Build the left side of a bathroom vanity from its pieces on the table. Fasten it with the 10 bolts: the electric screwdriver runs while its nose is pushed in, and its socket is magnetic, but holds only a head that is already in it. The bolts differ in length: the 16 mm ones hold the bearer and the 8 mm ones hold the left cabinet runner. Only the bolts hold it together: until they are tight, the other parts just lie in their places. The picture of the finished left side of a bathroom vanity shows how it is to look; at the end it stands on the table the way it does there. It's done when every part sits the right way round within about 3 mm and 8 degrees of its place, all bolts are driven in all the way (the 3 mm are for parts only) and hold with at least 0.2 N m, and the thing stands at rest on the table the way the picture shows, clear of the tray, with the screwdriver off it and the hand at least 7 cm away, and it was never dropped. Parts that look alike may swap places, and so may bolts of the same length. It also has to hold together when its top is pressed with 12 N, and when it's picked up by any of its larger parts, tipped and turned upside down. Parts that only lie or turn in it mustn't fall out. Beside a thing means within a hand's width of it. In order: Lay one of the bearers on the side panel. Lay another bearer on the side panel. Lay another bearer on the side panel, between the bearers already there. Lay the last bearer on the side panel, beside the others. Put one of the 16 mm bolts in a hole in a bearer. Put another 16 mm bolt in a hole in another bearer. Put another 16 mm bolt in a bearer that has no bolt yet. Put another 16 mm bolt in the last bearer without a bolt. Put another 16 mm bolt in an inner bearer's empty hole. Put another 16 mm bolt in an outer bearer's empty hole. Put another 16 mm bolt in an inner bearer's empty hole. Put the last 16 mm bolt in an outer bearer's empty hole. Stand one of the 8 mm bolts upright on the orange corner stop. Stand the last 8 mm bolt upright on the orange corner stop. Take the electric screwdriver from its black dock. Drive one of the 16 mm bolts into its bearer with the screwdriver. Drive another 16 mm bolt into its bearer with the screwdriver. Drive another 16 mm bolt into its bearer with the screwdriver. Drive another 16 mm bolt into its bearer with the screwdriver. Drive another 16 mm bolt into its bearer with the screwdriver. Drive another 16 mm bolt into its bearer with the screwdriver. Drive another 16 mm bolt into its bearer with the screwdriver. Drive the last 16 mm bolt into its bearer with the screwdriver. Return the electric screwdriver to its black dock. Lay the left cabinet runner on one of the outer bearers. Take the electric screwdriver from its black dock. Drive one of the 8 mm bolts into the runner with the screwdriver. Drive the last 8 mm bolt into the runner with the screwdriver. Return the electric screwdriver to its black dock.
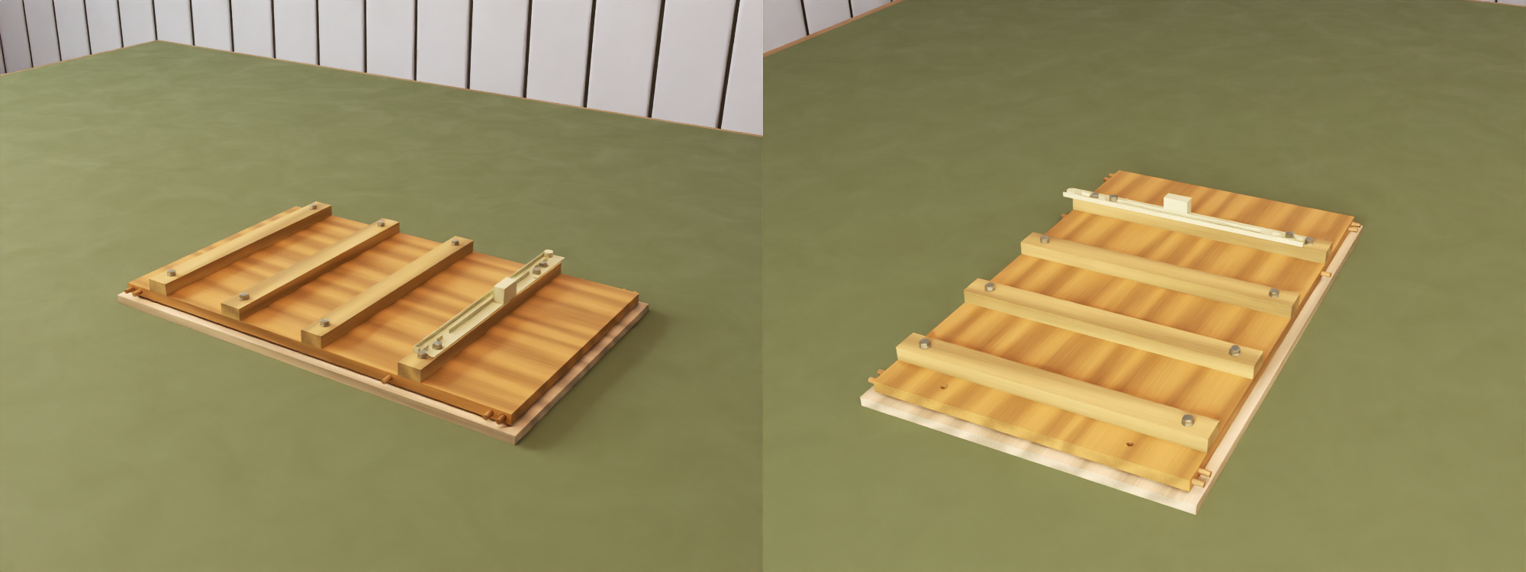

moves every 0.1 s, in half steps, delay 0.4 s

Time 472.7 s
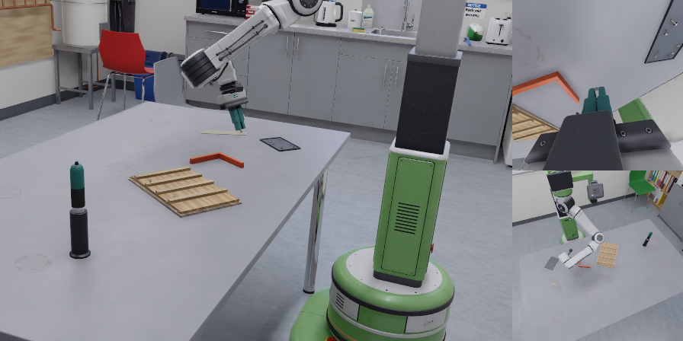C521 R489656757530593480580487558006e459590688

R445498413517510517500
R449496411517510517500
R451496413517510517500
R452498414517510517500
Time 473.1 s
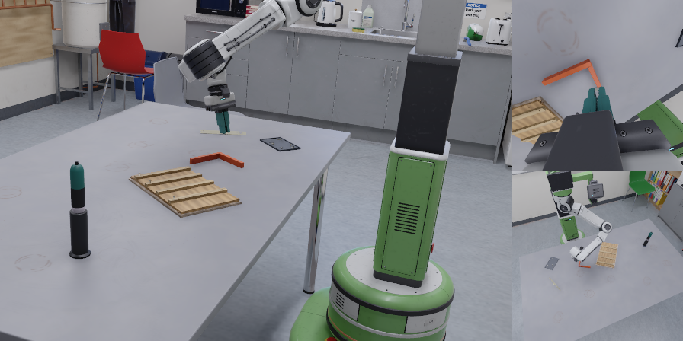C521 R475656739518598493586488550006e465578663

R452500412517510517500
R456500406517510517500
R460500405517510517500
R463502402516510518500
